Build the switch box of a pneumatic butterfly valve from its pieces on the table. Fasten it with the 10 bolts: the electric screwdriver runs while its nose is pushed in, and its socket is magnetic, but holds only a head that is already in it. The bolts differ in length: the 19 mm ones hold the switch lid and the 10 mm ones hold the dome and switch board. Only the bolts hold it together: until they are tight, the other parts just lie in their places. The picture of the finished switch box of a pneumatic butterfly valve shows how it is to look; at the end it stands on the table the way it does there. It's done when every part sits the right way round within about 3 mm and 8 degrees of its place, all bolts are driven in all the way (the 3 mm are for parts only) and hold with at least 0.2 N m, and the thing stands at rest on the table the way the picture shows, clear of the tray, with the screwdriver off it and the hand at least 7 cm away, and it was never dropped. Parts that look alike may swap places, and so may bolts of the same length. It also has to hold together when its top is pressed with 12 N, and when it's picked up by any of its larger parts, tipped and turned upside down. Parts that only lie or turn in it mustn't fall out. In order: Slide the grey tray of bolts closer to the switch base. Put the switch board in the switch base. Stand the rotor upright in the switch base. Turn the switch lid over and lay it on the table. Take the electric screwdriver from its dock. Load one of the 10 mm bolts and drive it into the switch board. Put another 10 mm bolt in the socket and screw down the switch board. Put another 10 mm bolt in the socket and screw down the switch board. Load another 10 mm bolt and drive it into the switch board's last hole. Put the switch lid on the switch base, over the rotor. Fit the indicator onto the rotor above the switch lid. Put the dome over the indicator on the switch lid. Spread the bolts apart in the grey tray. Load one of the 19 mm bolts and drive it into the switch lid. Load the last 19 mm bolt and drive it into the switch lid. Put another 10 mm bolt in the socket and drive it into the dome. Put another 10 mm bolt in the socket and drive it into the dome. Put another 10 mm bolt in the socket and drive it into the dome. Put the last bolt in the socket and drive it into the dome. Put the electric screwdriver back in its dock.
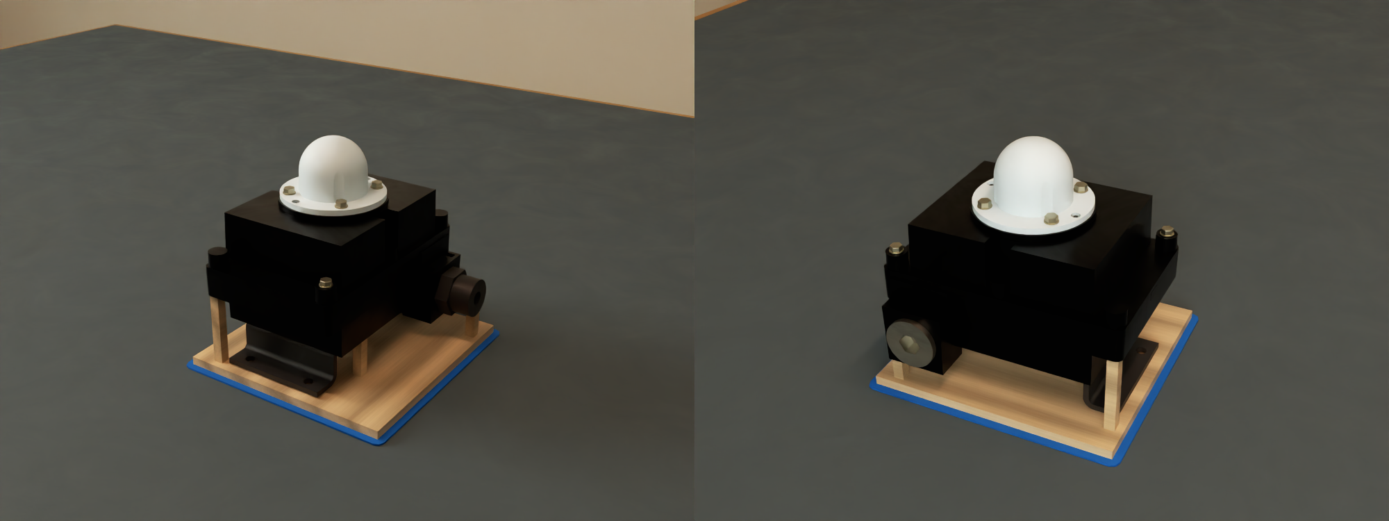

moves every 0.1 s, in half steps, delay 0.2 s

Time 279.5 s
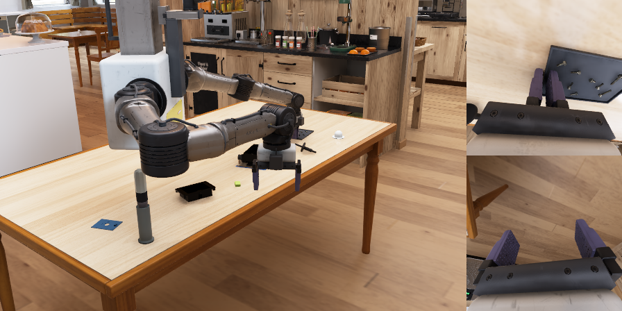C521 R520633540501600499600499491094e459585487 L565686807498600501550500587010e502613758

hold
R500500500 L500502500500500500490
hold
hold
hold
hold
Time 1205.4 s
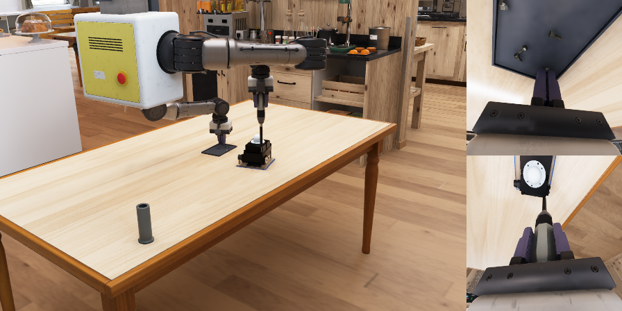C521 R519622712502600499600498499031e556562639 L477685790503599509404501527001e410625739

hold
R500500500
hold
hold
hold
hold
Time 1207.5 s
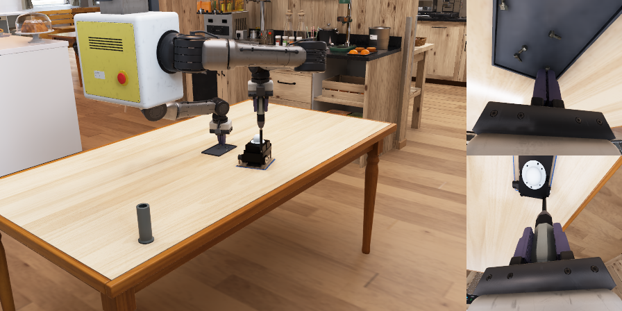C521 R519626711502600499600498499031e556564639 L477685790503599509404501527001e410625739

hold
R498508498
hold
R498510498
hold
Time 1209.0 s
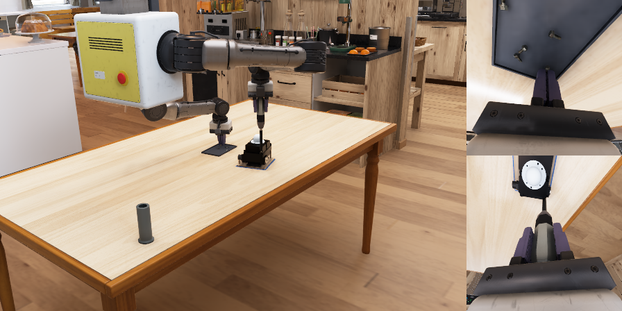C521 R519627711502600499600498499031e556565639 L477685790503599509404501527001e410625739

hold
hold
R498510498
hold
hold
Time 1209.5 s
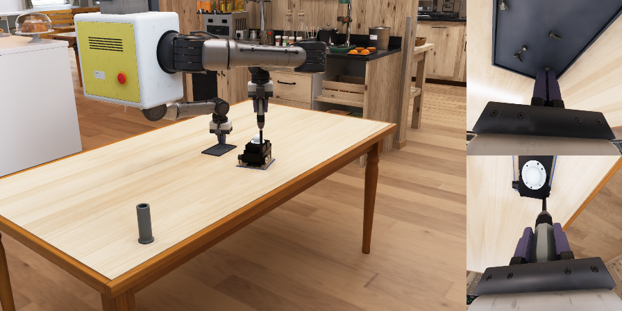C521 R519627711502600499600498499031e556565639 L477685790503599509404501527001e410625739

hold
hold
hold
R498510498
hold
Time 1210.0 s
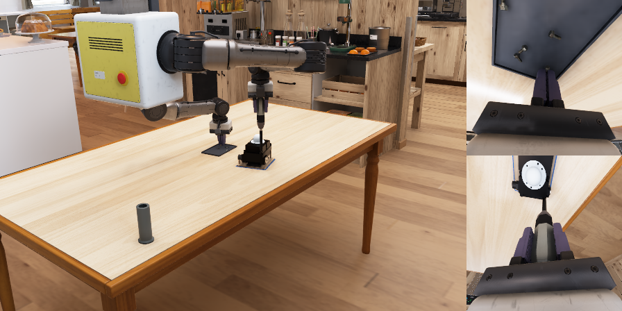C521 R519627711502600499600498499031e556565639 L477685790503599509404501527001e410625739

R498510498
R498510498
hold
R498510498
hold
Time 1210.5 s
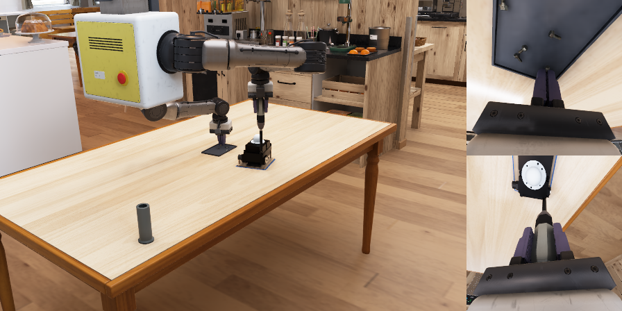C521 R519627711502600499600498499031e556565639 L477685790503599509404501527001e410625739

R498512498
R498510498
hold
hold
R498510498
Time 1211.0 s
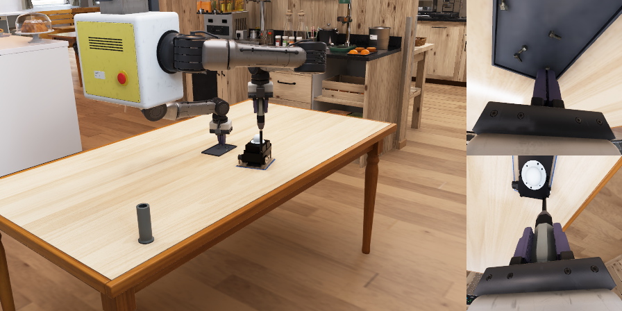C521 R519627711502600499600498499031e556565639 L477685790503599509404501527001e410625739

hold
R498510498
hold
R498510498
R498512498
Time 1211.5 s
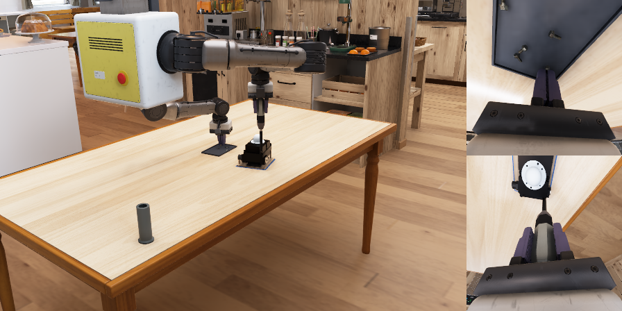C521 R519627711502600499600498499031e556565639 L477685790503599509404501527001e410625739

hold
hold
hold
hold
hold
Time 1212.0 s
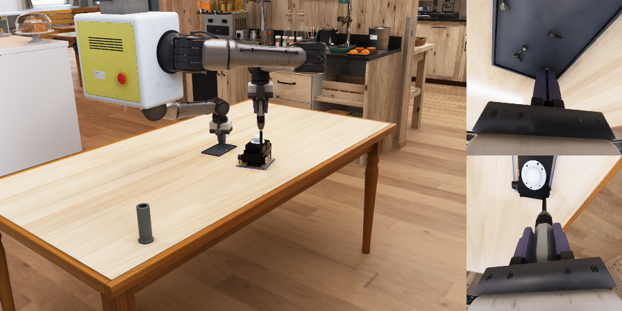C521 R519628711502600499600498499031e556565639 L477685790503599509404501527001e410625739

hold
hold
hold
R498512498
hold
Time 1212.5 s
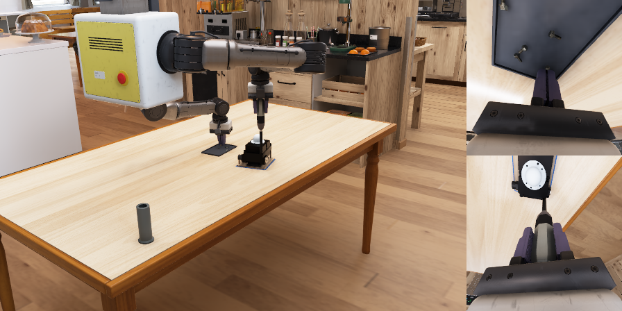C521 R519628711502600499600498499031e556565639 L477685790503599509404501527001e410625739

hold
hold
hold
hold
hold
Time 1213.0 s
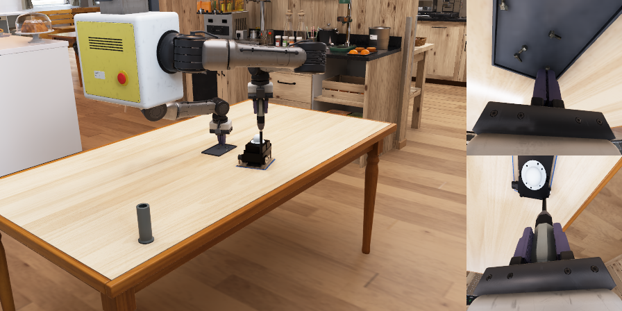C521 R519628711502600499600498500031e556565639 L477685790503599509404501527001e410625739

hold
hold
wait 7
Re471660469
hold
hold
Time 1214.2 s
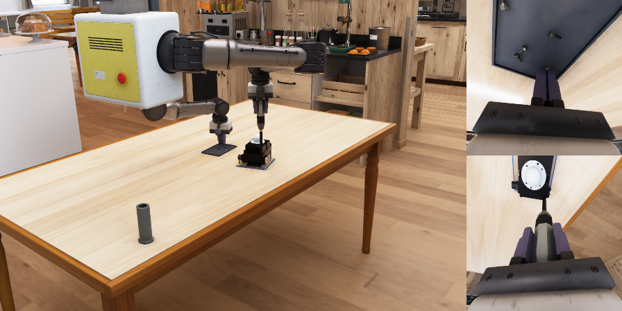C521 R518628712503600499600497500031e555570639 L477685790503599509404501527001e410625739

hold
hold
hold
hold
hold
hold
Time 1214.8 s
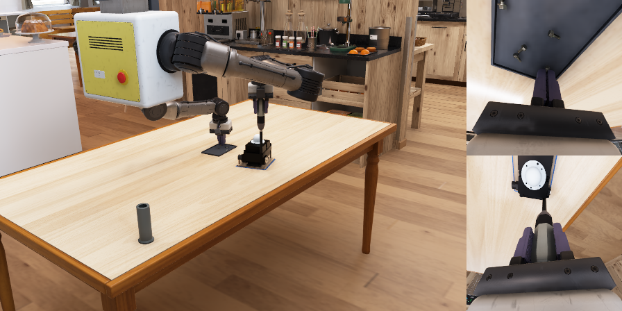C521 R519628711502600499600498499031e552585636 L477685790503599510404501527001e410624739

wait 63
L498500498
L498488498502504500500
L498472494506518498500
L500462490510540494500
R498508498 L501468482516562491500
R498502498 L501478480524578489500
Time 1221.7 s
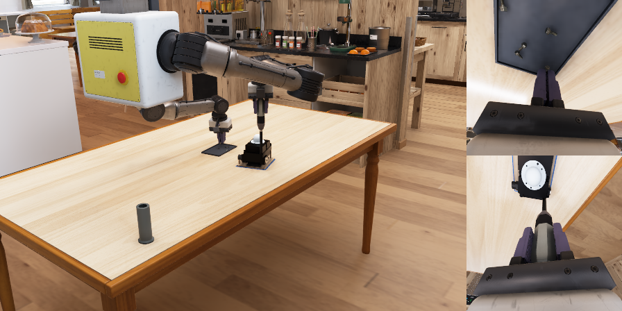C521 R519628711502600499600498499031e552585636 L477682789505599512406501535001e408625739

R498492498 L501488476532586489500
R498478498 L503490474536588491500e425514516
R500458500 L505490474540588493500
R500434500 L505488474546586495500
R498426504 L505486476550582496500
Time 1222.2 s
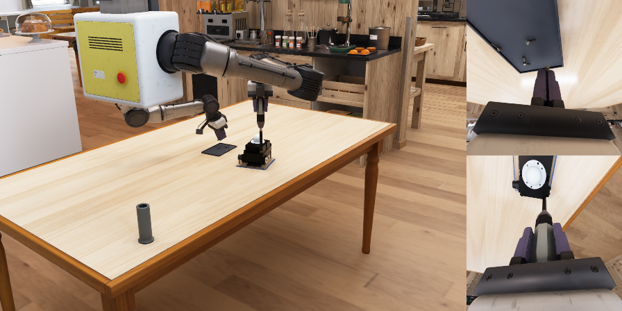C521 R518624711502600499600498499031e553583636 L479676784529592527458487590001e388631742

R492428508 L503488476554578498500
R477442527 L501488476558576502500
R458462551e486480566 L501488476562574504500
R440484570e479472585 L503486476566570506500
R431494582 L501488476570564506500
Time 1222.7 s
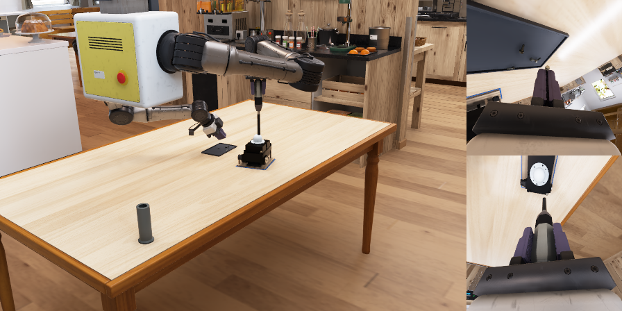C521 R515609714502600499600498499031e554577641 L482672778551577539516447583001e377630746

R429500586 L503488474574560508500
R427502586 L503484474578556508500
R425504586 L503484474580552511500
R423504584 L501486474582548511500
R425506582 L501486474586542513500
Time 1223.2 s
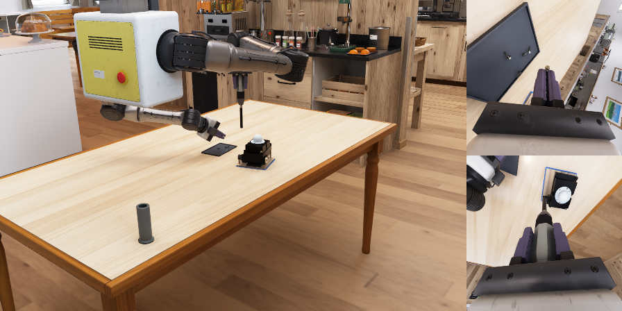C521 R498608736502600499600498499031e544574665 L483667770571552548551416516001e369627750

R429506580 L501486474588538513500
R442506568 L501486472590532513500
R456504549 L499488474592528513500e498504496
R477504525 L499490474590522513500
R492504510 L501488476588516513500
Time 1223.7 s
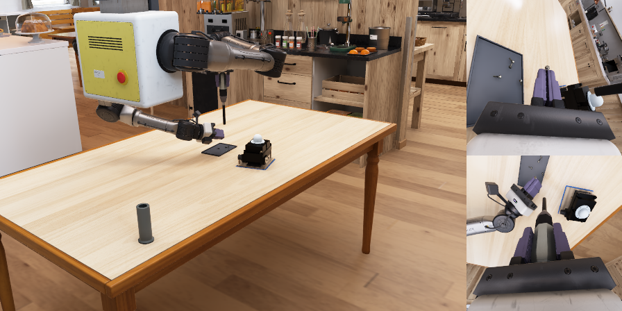C521 R480610755502600499600498499031e528574686 L483665761584523550553442438001e365628748

L503492478574510510500
R500502500 L501494484554506506500
L500496492528504503500
R500500502
R500500502 L500500500502500500500
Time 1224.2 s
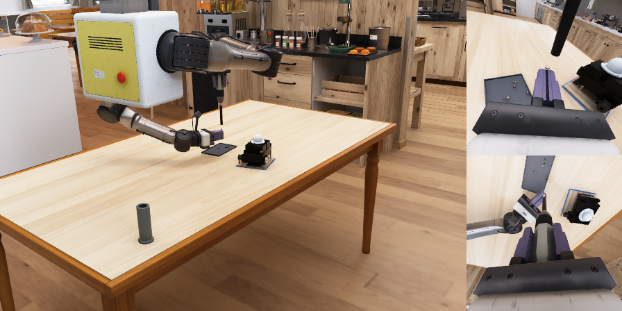C521 R478611757502600499600498499031e524575689 L482664755588499547547497412001e367629748

hold
hold
hold
hold
hold
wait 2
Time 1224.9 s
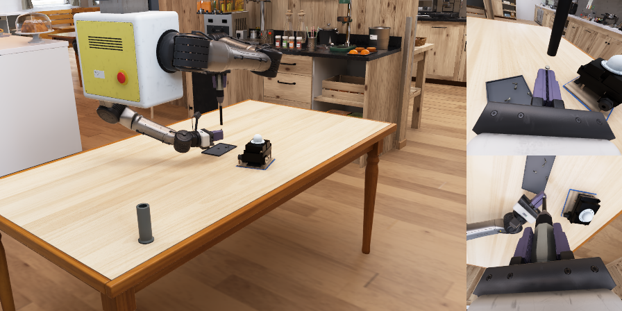C521 R478611757502600499600498499031e524575689 L482664755588498547547497412001e367629747

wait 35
L500494500
L502486498
L502480500
L500480500
L500482500
L500488500
L504494502
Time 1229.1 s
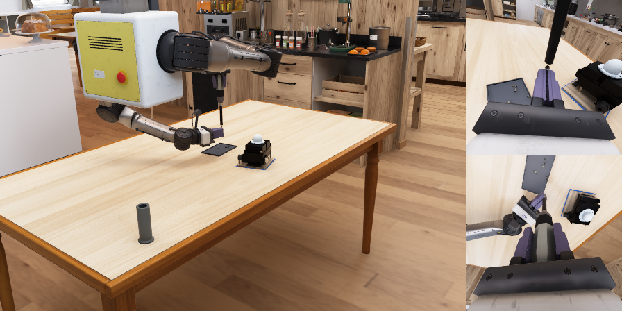C521 R478611757502600499600498499031e524575689 L482660755588498547547498412001e366628748

L504496502
L506498502
L504498502500502502500
L500498500496500510500
L496498500489500518500
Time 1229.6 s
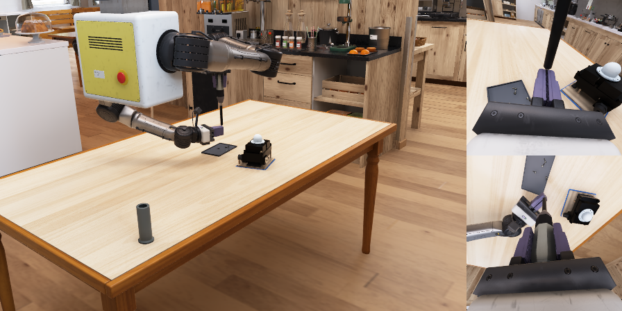C521 R479611757502600499600498499031e524575689 L483659755588498547547498412001e366627749

L494500498487500522500
L494500498489502522500
R500500500500500502500 L496500496494500514500
L498498498498500506500
hold
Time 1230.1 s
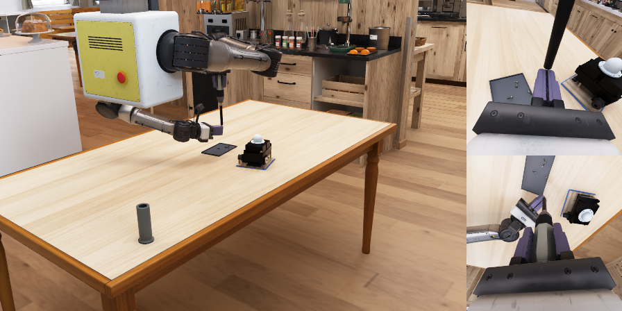C521 R478611757502600499600498499031e524575689 L482659755588515546547498412001e364625752

hold
hold
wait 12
R500500502502498500500 L502500500
R500500502502472500500
R500500500502438502500
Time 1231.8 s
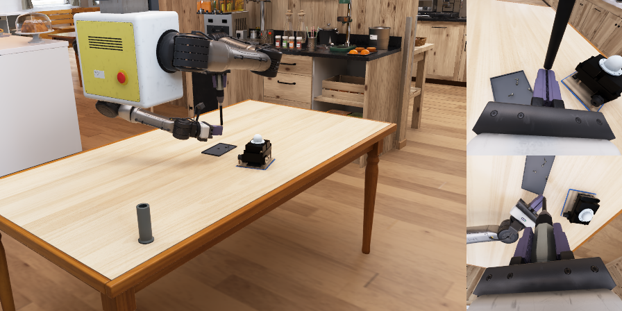C521 R478611757502600499600498499031e524575689 L482659754587518546547498412001e364624753

R500500500502420502500e508486498
R500500500502424502500 Le502496506
R498498502502480500500e504486500
R498498502502552500500
R500500502502600500500
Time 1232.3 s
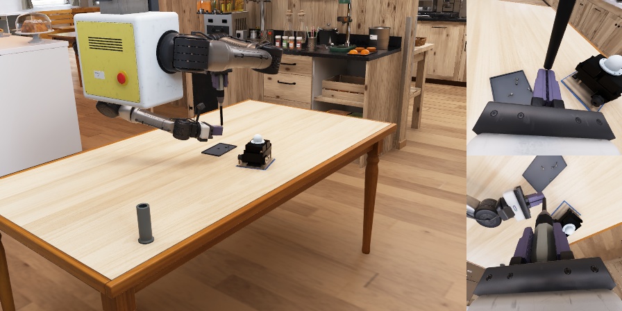C521 R478611756502600500589498546031e525572689 L482659754587517546547498412001e365623754

R500500500502612502500
R500500500502614502500
R500500502502610500500
R500500502502576500500
R500500502502534502500 L500496500
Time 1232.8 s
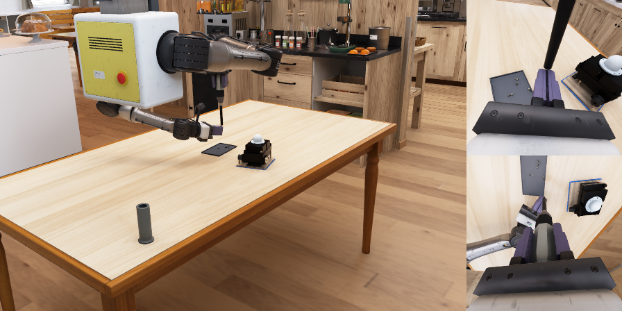C521 R479611757502600499594498465031e525574689 L482659754587518546547498412001e365624754

hold
L502496502
L502496502
hold
hold
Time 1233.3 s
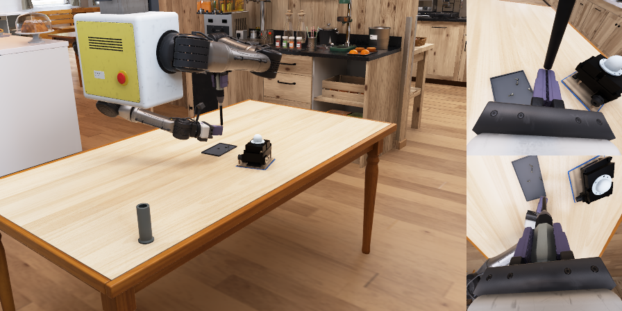C521 R479611758502600499582498443031e524576689 L482659755587518546547498412001e365623754

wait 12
L500498500
R498502500500472502500e504492498
R498502500500428502500
R500500500500398502500
R500500500500388500500 L500500500
R500500502500406500500
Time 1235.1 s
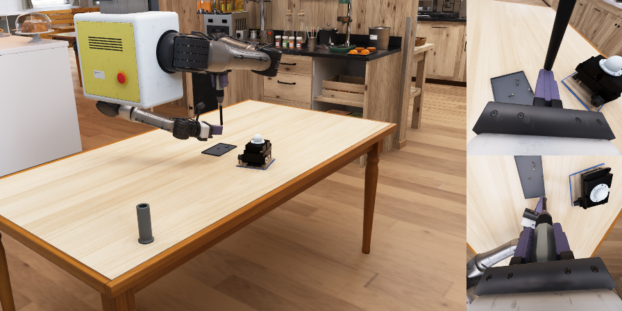C521 R478611757502600499596498472031e525573689 L482659755587518546547498412000e365623754

R500500502500438500500
R500500502502462500500
R500498500502470500500
R500498500502470500500
R500500500502470500500
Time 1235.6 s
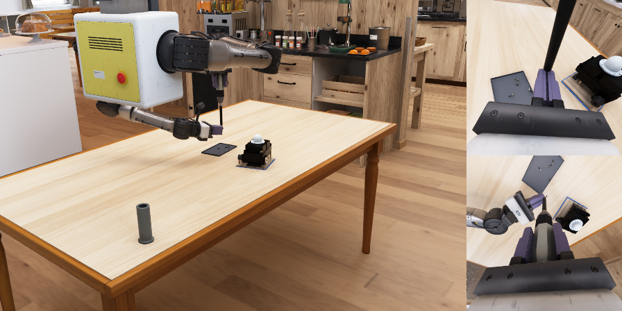C521 R478611757502600500595499531031e525572689 L482659755587518546547498412001e365623754

R496500502502468500500e506456502
R500500502502472500500e510404504
R504496502e508416504
L504496500
L500496498
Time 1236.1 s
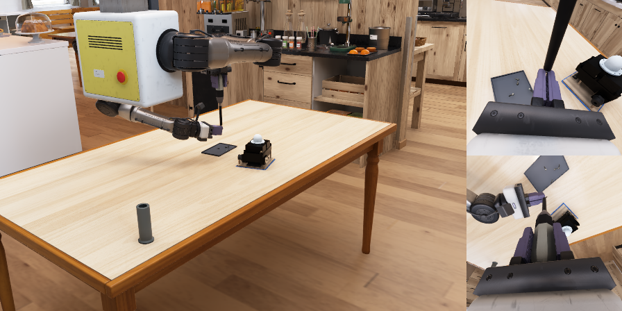C521 R478611756502600500583498556031e526563689 L481659755587517546547498412001e365623753

R498496500502500500500 L498492498
hold
R502502502
hold
hold
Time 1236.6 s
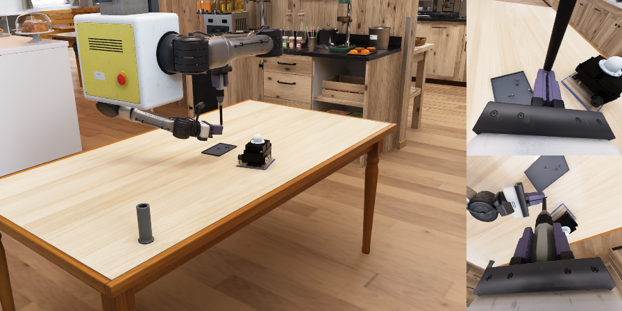C521 R478611756502600500582499557031e527558690 L482658755587518546547498412001e365624754

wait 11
R500502502502502500500 L500500500
R500502502502536500500
R500502500502578500500
R500500500502606498500
R500500502502612498500e500498500 L500500500
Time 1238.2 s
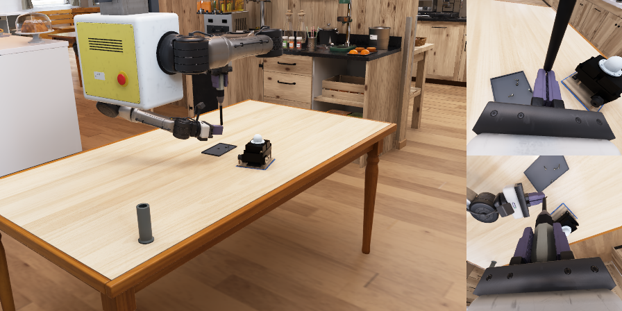C521 R478611756502600500587499549031e527559690 L482659755587518546547498412001e365624754

R500500502502614500500
R500500502502610500500
R500500500502578500500
R500500500500534500500 L500498498
R500500500500508500500
